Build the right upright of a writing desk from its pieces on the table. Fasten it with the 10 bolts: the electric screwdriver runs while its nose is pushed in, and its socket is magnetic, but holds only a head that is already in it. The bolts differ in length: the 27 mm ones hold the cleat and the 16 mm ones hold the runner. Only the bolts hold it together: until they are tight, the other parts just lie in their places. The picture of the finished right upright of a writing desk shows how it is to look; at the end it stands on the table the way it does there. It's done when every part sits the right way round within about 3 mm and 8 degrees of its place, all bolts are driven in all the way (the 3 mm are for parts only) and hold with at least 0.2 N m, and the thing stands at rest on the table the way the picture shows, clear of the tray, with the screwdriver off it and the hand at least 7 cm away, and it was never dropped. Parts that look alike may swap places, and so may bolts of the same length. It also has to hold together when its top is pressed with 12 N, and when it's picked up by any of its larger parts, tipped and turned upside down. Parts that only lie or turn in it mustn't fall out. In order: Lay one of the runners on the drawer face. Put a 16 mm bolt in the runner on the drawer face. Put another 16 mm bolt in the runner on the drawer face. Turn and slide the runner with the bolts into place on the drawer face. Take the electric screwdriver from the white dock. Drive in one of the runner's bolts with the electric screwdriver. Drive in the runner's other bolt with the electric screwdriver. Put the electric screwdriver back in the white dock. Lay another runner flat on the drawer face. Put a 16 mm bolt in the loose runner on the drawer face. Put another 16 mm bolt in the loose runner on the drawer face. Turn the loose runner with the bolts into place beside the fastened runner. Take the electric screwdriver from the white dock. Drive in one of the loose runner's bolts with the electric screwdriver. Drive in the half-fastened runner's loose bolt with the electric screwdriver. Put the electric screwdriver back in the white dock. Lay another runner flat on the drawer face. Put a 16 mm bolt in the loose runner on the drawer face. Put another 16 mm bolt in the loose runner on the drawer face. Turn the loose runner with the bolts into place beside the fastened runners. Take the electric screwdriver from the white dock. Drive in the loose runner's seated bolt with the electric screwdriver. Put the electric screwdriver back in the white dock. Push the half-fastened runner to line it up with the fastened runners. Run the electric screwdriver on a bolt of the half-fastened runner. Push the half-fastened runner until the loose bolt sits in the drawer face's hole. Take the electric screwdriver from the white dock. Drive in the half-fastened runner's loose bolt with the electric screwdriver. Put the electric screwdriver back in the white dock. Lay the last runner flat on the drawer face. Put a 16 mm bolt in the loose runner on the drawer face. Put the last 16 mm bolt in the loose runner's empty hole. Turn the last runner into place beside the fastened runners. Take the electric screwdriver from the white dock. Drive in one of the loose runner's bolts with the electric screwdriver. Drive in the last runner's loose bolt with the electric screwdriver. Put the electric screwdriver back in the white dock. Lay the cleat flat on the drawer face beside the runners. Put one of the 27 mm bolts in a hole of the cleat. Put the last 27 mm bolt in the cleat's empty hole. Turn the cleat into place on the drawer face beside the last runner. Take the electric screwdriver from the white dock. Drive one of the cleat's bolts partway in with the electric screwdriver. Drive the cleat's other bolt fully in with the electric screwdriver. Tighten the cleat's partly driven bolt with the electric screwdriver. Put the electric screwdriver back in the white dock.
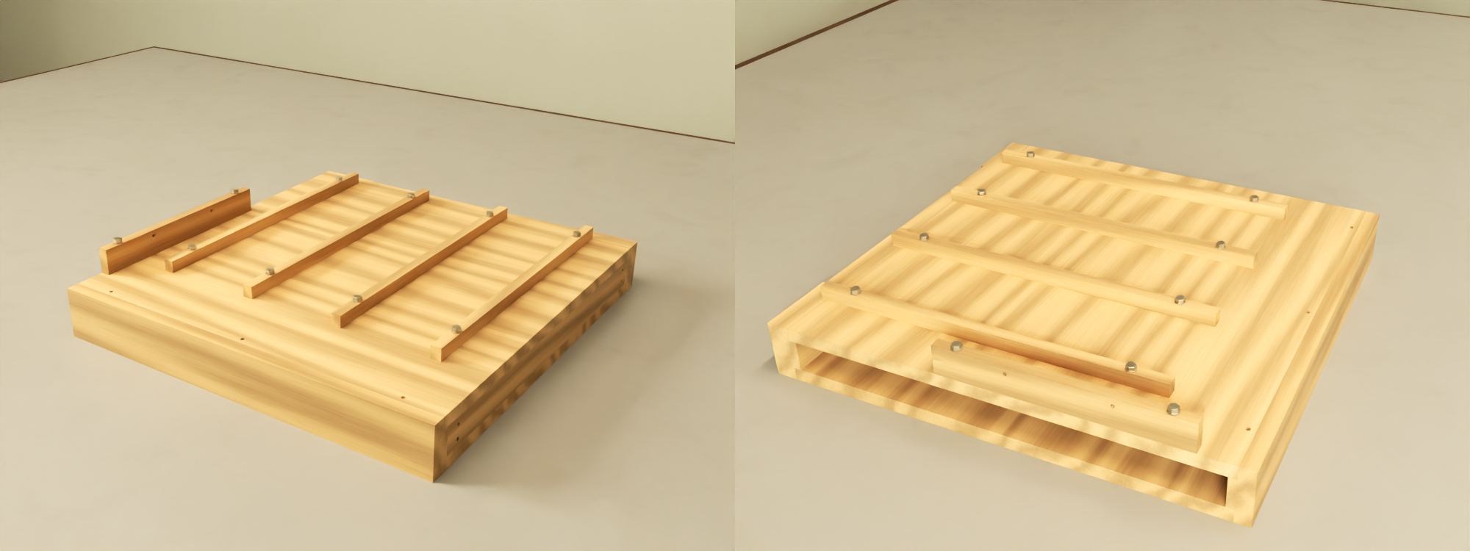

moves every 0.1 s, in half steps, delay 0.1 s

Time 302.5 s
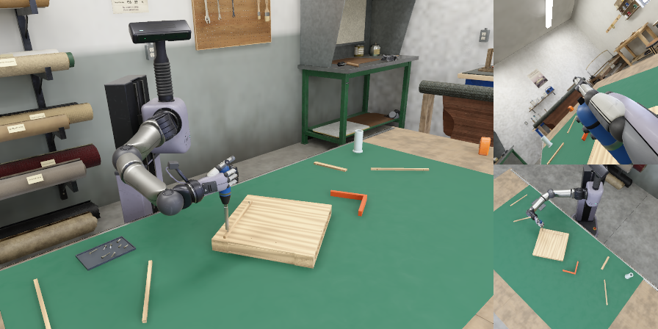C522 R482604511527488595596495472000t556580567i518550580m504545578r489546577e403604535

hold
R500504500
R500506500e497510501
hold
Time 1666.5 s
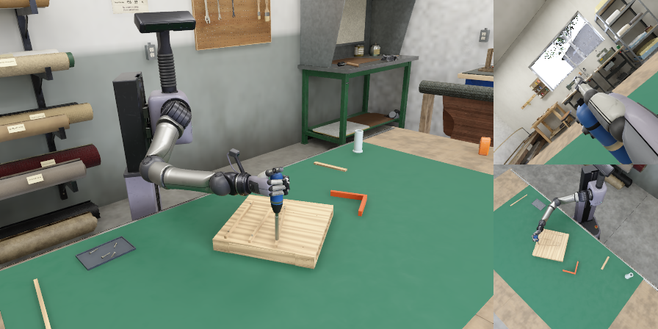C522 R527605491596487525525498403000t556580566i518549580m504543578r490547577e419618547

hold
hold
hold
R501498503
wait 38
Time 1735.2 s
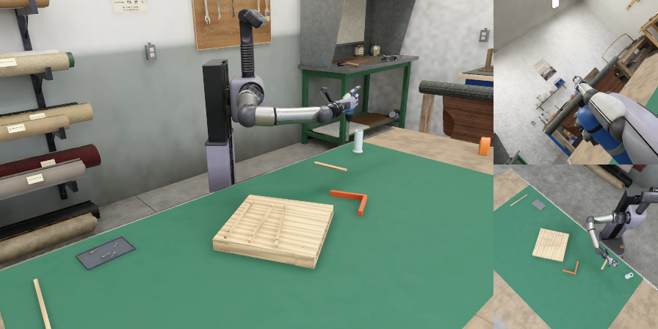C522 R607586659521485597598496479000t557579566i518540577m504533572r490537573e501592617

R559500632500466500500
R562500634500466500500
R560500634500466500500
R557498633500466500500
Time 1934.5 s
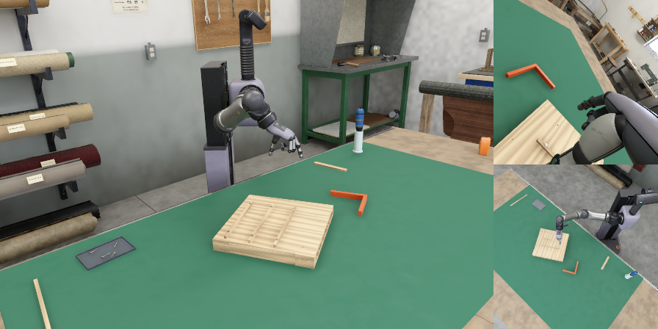C522 R530607544502599511595501468061t513490603i513589603m505537563r491534556e478595605

R581474607561476484500
R585480609563476484500
R587482611562476486500
R586486613560478486500
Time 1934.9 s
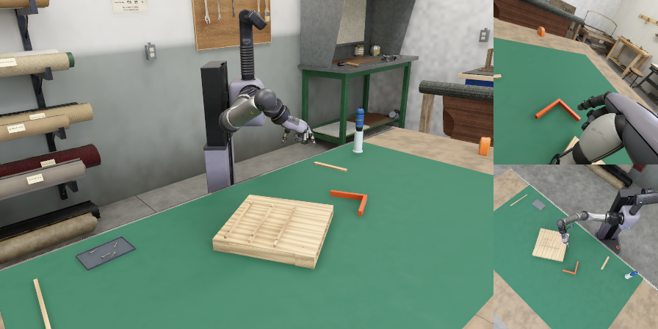C522 R542603561507590542598501481061t513490603i513589603m505537563r491534556e483594604

R586488617556478488500
R586488619550482492500
R586486619544484495500
R586484617540486497500
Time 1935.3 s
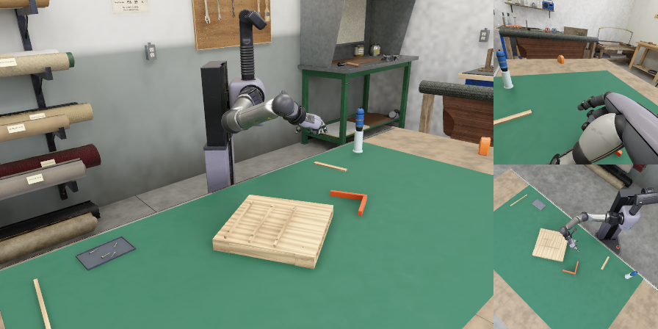C522 R556600580505574567600500493061t513490603i513589603m505537563r491534556e485595603

R588482615536488497500
R588482615536488497500
R586482615536488497500
R584484615534488499500
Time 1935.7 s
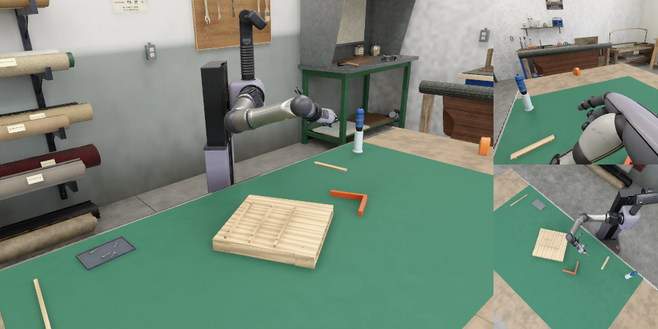C522 R569597598500559581600499500061t513490603i513589603m505537563r491534556e488595603

R584484615532490499500
R584486615530490501500
R586484617530490501500
R588484619530490503500
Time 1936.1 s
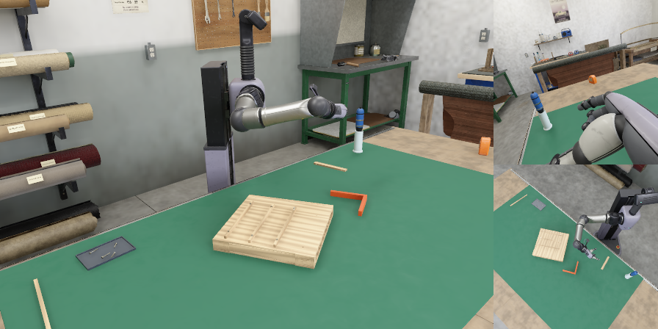C522 R582594616495544589600499506061t513490603i513589603m505537563r491534556e493593602

R588484621528490503500
R588484621528492503500
R586484619528492501500
R586484617526492503500
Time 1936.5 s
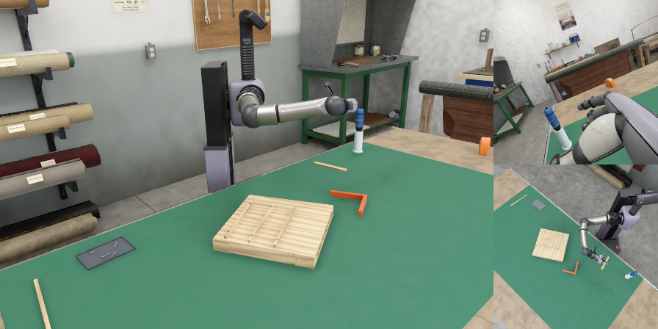C522 R596591635489530595599499512061t513490603i513589603m505537563r491534556e503590601

R584486617526492503500
R584486619526492503500
R584486619524492503500
R584486621524492505500
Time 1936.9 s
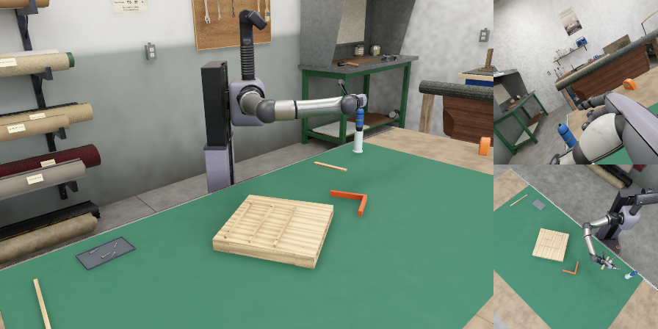C522 R609588653484516597599498517061t513490603i513589603m505537563r491534556e517587603

R584486621524492505500
R582484621524492505500
R580482619524492505500
R575484610522494505500
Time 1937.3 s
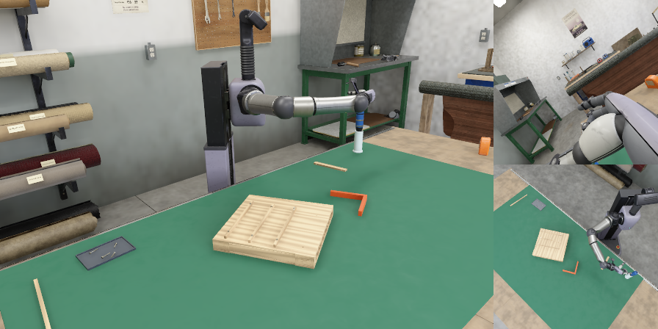C522 R623585671478503598598498522061t513490603i513589603m505537563r491534556e534585610

R567488598518494503500
R548492572514496502500
hold
hold
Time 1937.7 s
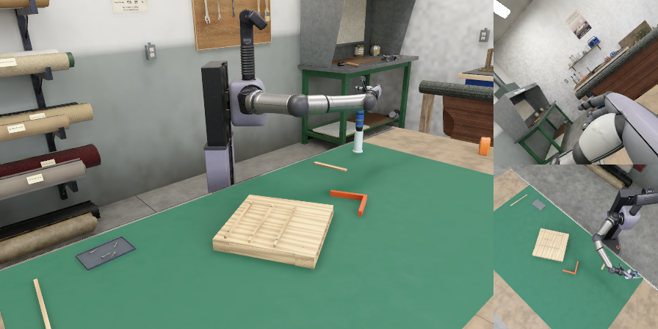C522 R633583685475493597597498525061t513490603i513589603m505537563r491534556e548586619

hold
hold
hold
hold
B500504500
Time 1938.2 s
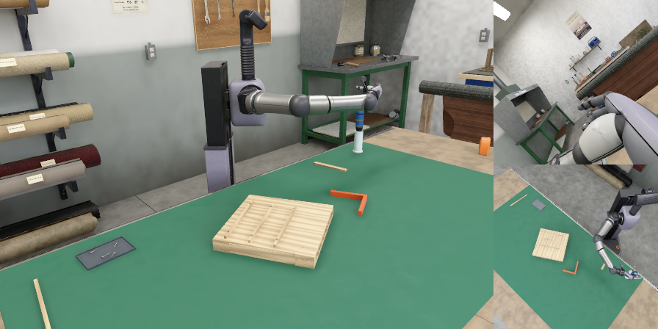C522 R633583686475492597597498525061t513490603i513589603m505537563r491534556e550587621

B498515500
R500498506 B497529500
B496537500
B496534500
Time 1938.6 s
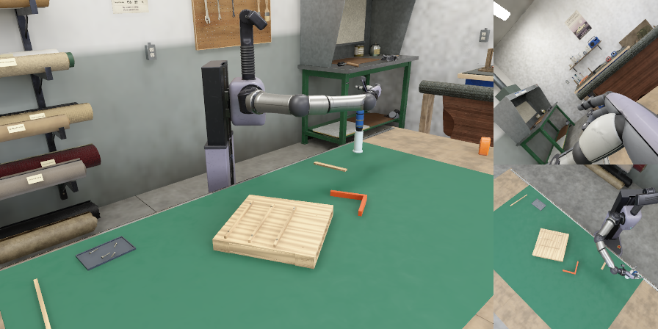C522 R633583692475492597597498525061t513490603i513589603m505537563r491534556e550587627

B498521500
hold
hold
hold
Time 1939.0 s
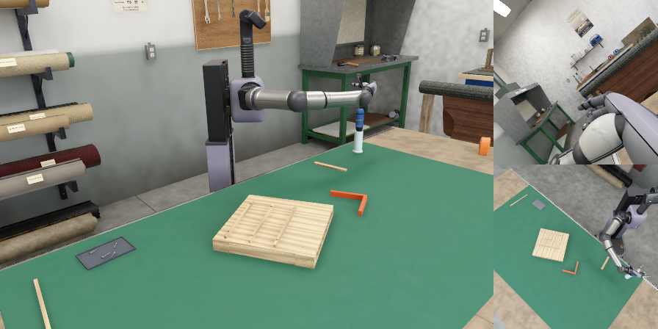C522 R633583704475492597597498525061t513490603i513589603m505537563r491534556e550587637

hold
hold
hold
hold
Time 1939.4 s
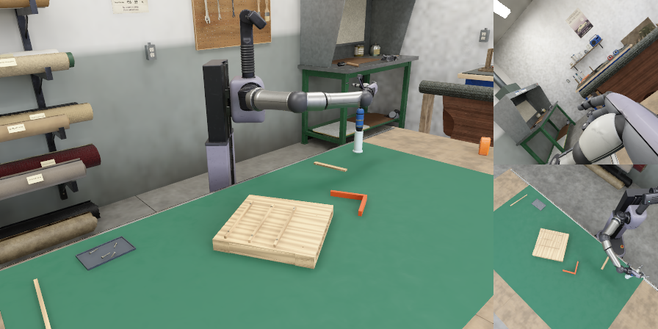C522 R634583702475492597597498525061t513490603i513589603m505537563r491534556e550587637

hold
hold
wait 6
R496498500
R494498496500502498500
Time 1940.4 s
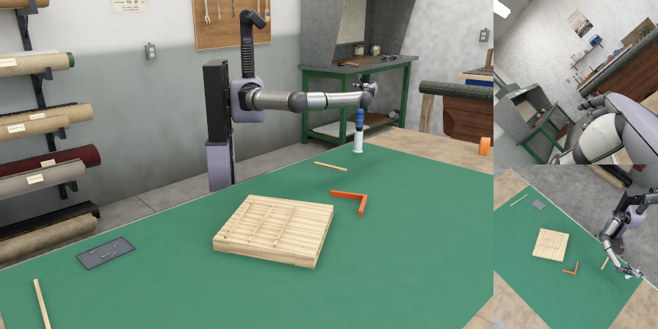C522 R634583702475492597597498525061t513490603i513589603m505537563r491534556e550587637

hold
hold
hold
R498498502
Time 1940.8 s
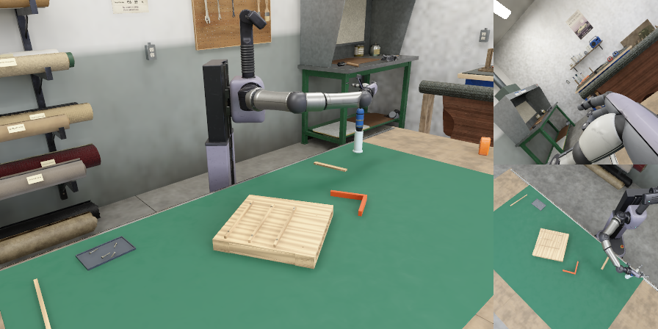C522 R633583701476492597597497524061t513490603i513589603m505537563r491534556e549587636

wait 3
Rt504502501i501498501
Rt524517502i502493501m499502506r500500503
Rt545544493i505484495m499510517r499503511
Rt545567476i505479487m499523525r498513524
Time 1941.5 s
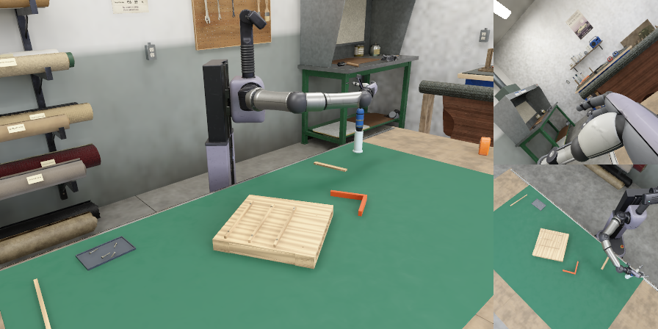C522 R633583701476492597597497524051t527497605i514584604m505537566r491534557e549587636

Rt520573463i504484485m500527523r498525527
Rt499552470i502497490r498525520
Rt490528483i501502496m500513506r499517510
Rt493510493i501502498m500508502r500511504
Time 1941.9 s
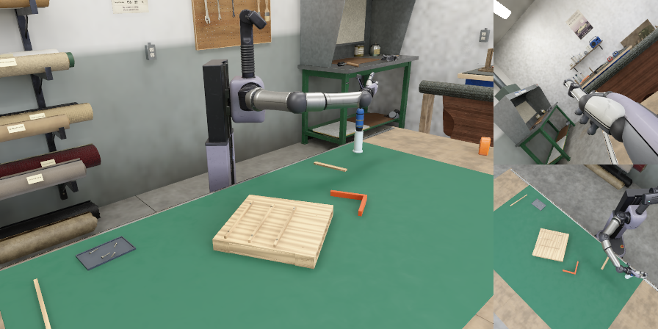C522 R633583701476492597597497524000t560573572i519567590m504564592r489558586e549587636

Rt496504497
Ri500500499
Rt499501499
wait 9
R498508504
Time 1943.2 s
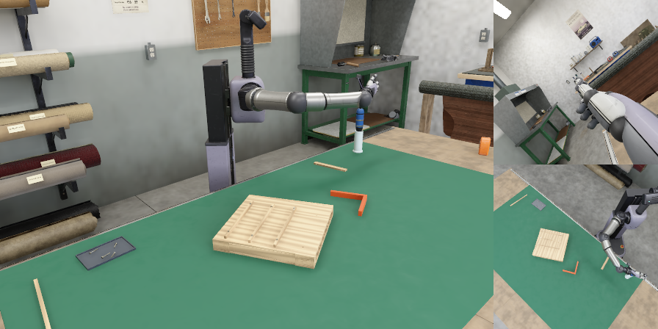C522 R633583701476492597597497524000t554580567i519568588m504570593r489565589e549587636

R498530508
R500560514
R497590516
R497606516
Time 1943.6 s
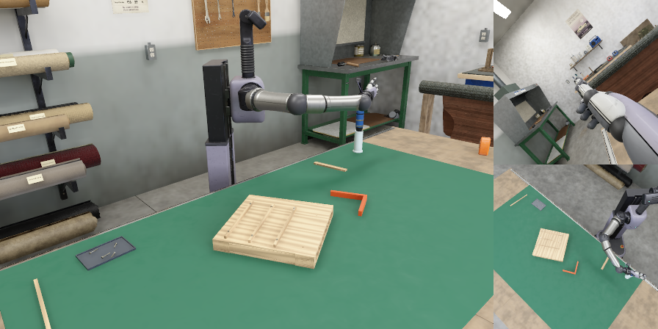C522 R633589702476492597597497524000t554580567i519568588m504570593r489565589e549589636

R496608512
R496598508
R494586504
R492574502
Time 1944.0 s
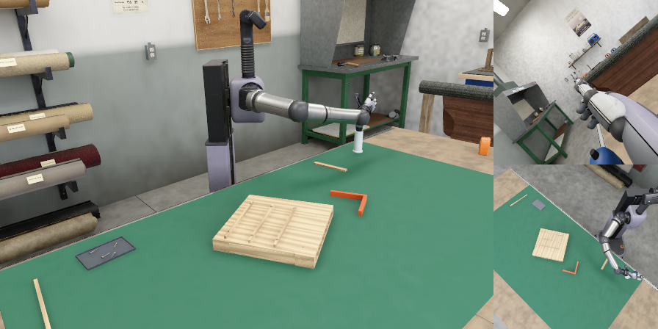C522 R633605704476492597597497524000t554580567i519568588m504570593r489565589e550596637

R486560504
R480546505
R472532505
R470520503
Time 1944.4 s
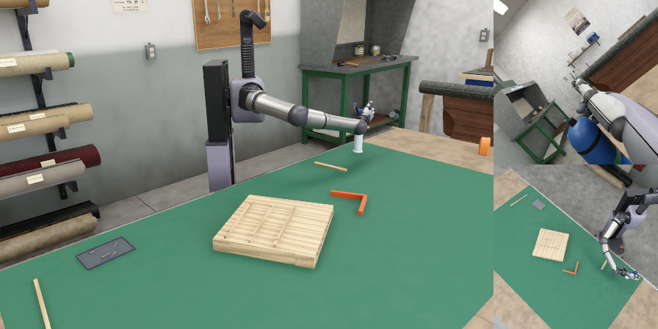C522 R631615704476492597597497524000t554580567i519568588m504570593r489565589e550601638

R470508501
R472502499
R474500499
R478500499
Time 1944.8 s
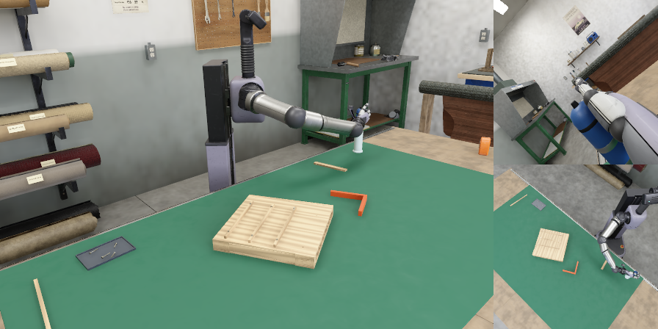C522 R626617704476492597597497524000t554580567i519568588m504570593r489565589e547602635

R480500499
R484500499
hold
hold
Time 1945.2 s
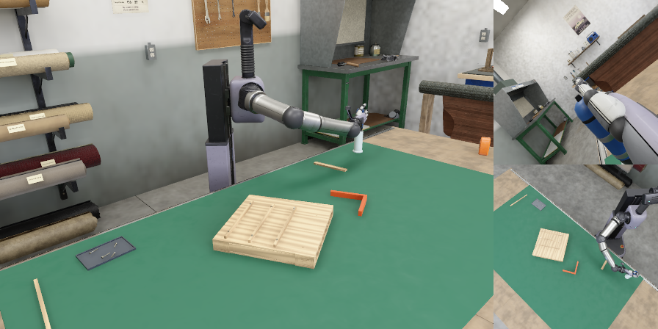C522 R623617704476492597597497524000t554580567i519568588m504570593r489566589e545602633

hold
R498498502
hold
Rr499500500
Ri500490495m500490495
Ri500489494m500488493
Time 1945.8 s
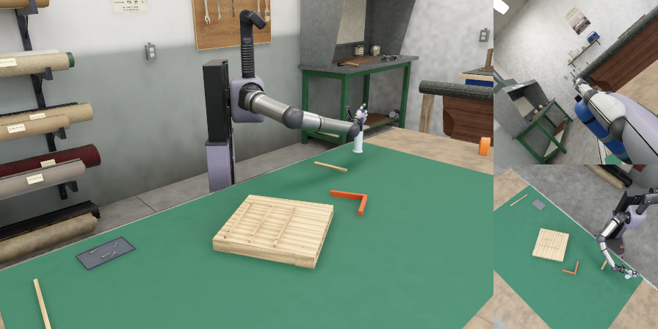C522 R623617704476492597597497524000t554580567i519568588m504570593r489566589e544602633

Ri500496498m500489493
R500498504i500505503m500490492
R502498504m500491491r501500500
R502498506m500492491
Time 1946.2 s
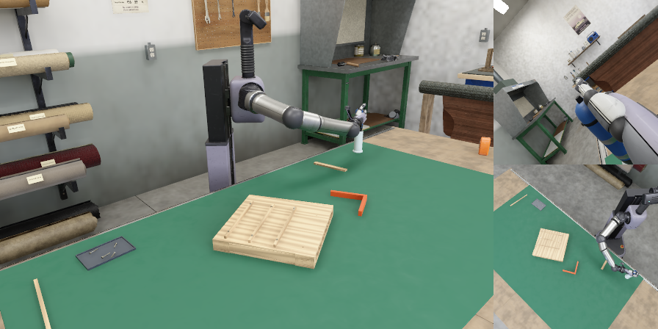C522 R623617704476492597597497524000t554580567i519561585m504557585r488566589e544602633

R504498506i500496497m500498498r501494496
R504498508i500494496m500498497r500493495
R504498508i500494496m500497496r500493495
Ri499494496r500494496
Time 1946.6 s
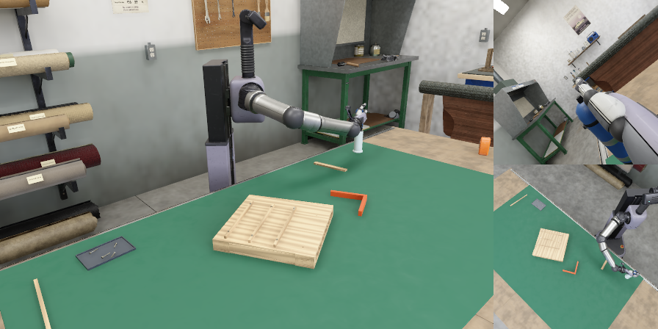C522 R624617704476492597597497524000t554580566i519561584m504552581r489561586e545602633

Ri499494496m500496495r500494496
Ri500494496m500496495r500494496
R500498502
Ri500496497r501497497
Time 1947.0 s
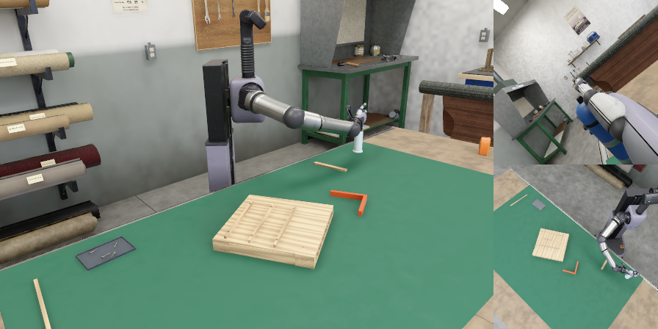C522 R624617705476492597597497524000t555580566i519555581m505549579r489554581e545602634

Rm499497495r501497497
Ri499496497r500497497
Rm499497495r500497497
Ri500496497m499497495r500497497
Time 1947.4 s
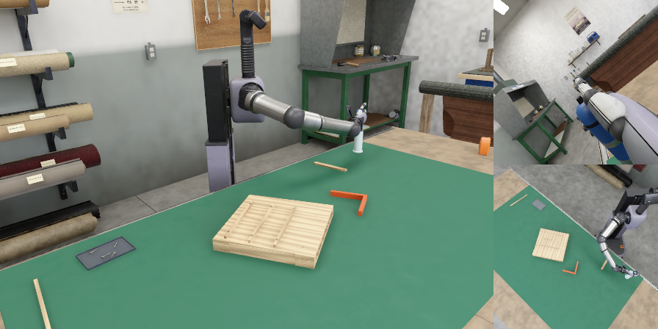C522 R624617705476492597597497524000t556580566i519553580m505548579r490551578e545602634

Ri500497497
Rm500498496
Rt498501501
Ri500498498m500498497r500498498
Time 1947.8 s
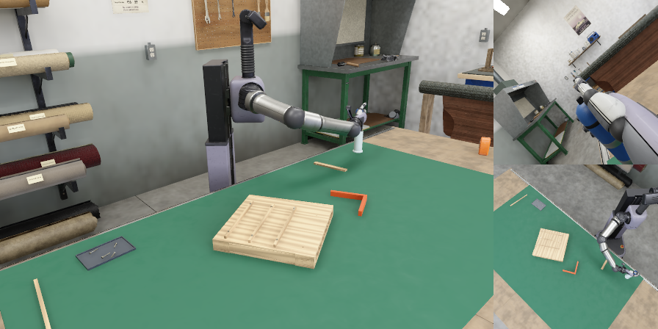C522 R624617705476491597597497524000t556579566i519552580m504546578r490550577e546602634

hold
hold
hold
hold
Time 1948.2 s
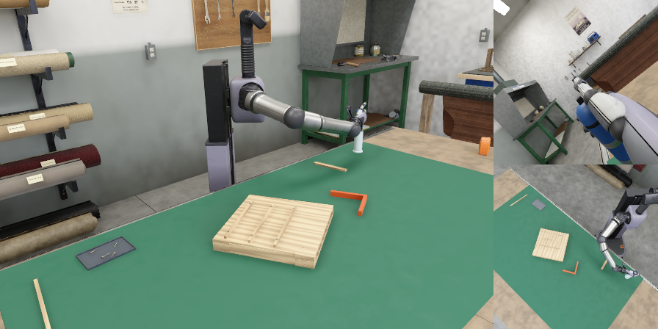C522 R624617705476491597597496524000t558579567i519552580m504546579r490549577e546602634

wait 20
R498492500
R498478498
R498456498
R496428500
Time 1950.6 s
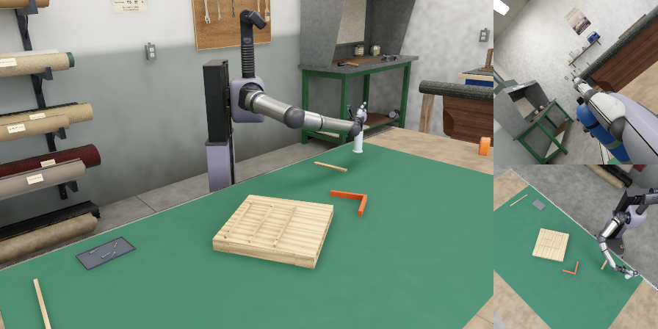C522 R625615705476491597597497524000t557579567i519552580m504546579r490549577e545602634

R494410502
R492400504
R494398504
R494400504
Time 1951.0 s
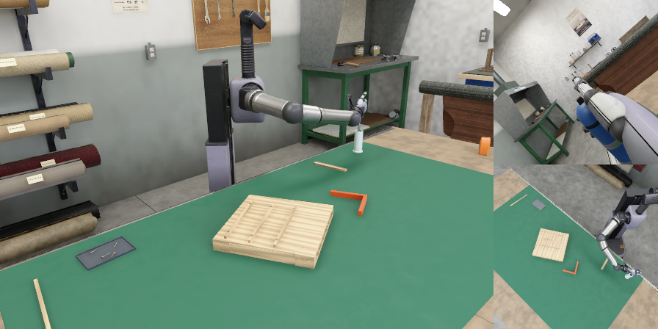C522 R624602705476492597597497524000t557579567i519551580m504546578r490549577e544596632

R496408502
R498422502
R500440502
hold
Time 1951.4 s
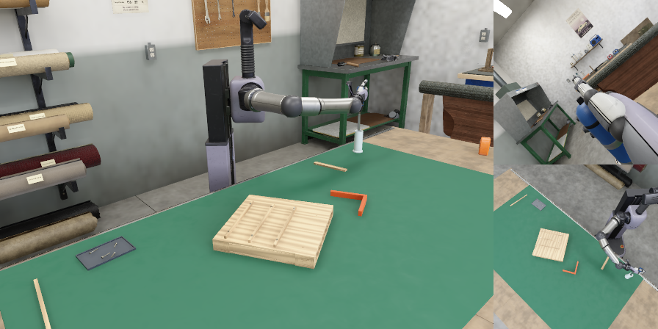C522 R624589705476492597597497524000t557579567i519551580m504546578r490548577e543590631

R498480502
hold
hold
hold
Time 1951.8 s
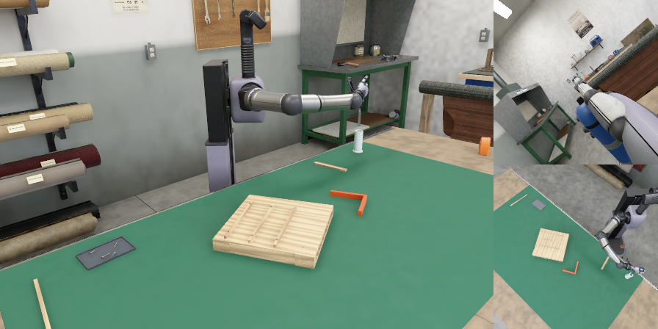C522 R624586705476492597597497524000t557579567i519551580m504546578r490548577e543588631

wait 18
E498500
E484497
E458493
E426487
E395482
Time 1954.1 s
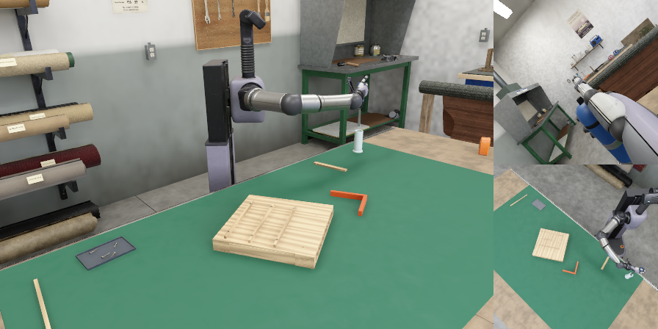C522 R624586705476492597597497524000t557579567i519551580m504546578r490548577e543588631

E370477
R499498502498500499500 E352474
E344472
E345472
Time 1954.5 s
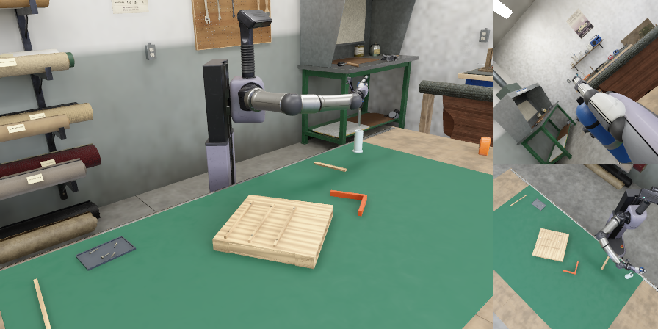C522 R624586705476492597597497524000t557579567i519551580m504546578r490548577e543587631

E356474
E376478
E403483
E437489
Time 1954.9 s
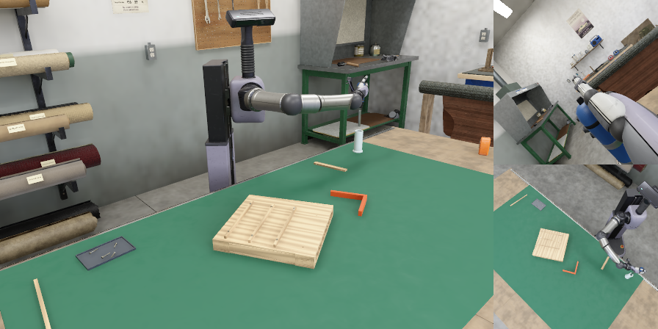C522 R624586705476492597597497524000t557579567i519551580m504546578r490548577e543587631

hold
hold
hold
hold
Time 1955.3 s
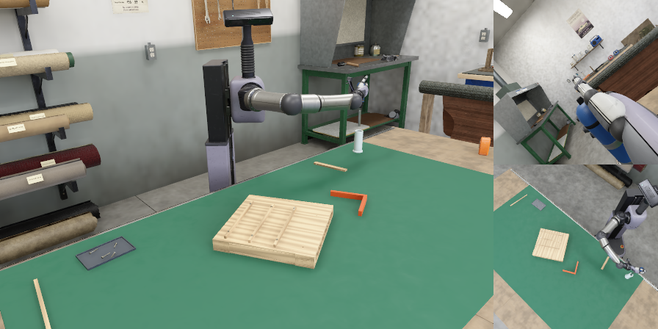C522 R624586705476492597597497524000t557579567i519551580m504546578r490548577e543587631

hold
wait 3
R490496490498504500500
R481496470500510500500e464510475
R464496439500520500500
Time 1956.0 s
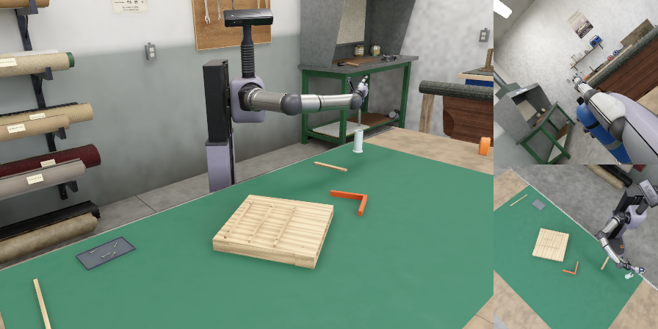C522 R624586704477492597597497523000t557579567i519551580m504546578r490548577e542587630

R449496408500528500500
R438492388500532498500
R433494381498534498500
R434496379498536498500
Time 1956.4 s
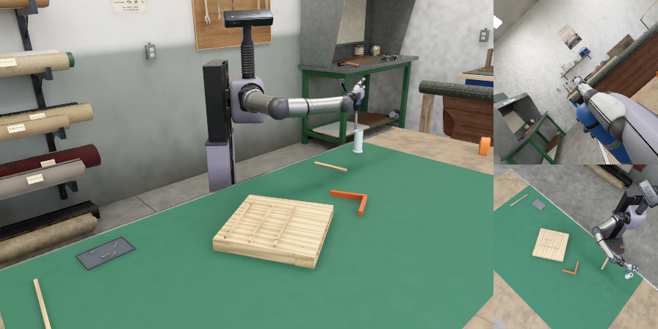C522 R617585690491492599600497508000t557579567i519551580m504546578r490548577e529589623

R436498377500536498500
R438498378500536500500
R438498378500536500500
R438496378500536500500e382514500
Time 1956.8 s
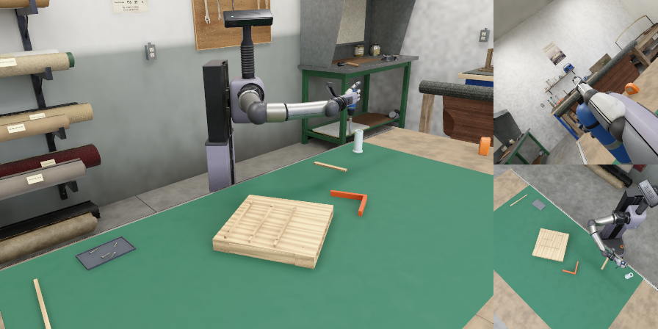C522 R608585670511492599599496488000t557579567i519551580m504546578r490548577e509591617

R436498377500538498500
R434498377500538498500
R434500377500536500500e399510519
R436498377500536500500
